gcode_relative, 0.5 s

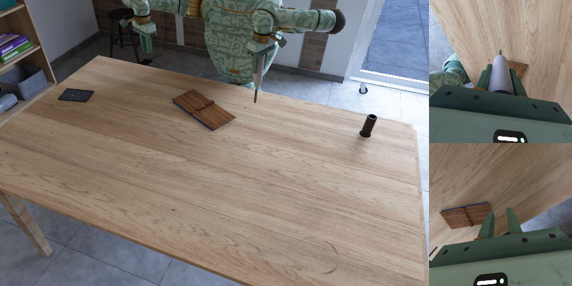R 490 -319 267, 1 0 -100, -45 -89 0, 27. L 495 188 274, 0 0 -100, 88 -47 0, 36. Base. Camera 1658 405 948, -69 -24 -68, -33 94 1

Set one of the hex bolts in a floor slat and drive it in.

T1 G91 G1 X0.0 Y-0.4 Z-0.1
T2 G91 G1 X0.0 Y-0.3 Z0.1 A0.0 B0.0 C0.0 S26.0
M100 (base) 28.9 -125.0 7.0
